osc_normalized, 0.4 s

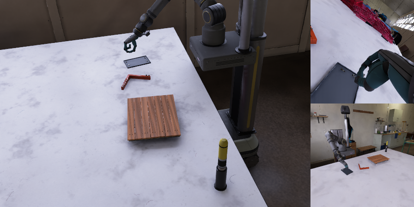R 534 -133 825, 10 21 -97, 99 6 12, 0, tips 16 33 91, 16 43 92, 6 38 53. Base. Camera 641 1726 1802, -10 -80 -59, -98 17 -6

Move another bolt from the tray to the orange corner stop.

[0.003, -0.004, -0.002, 0.003, 0.002, 0.000, 0.99, 0.000, 0.000, 0.000, 0.000, 0.000, 0.000, 0.000, 0.000, 0.000, -0.133, 0.211, 0.000]
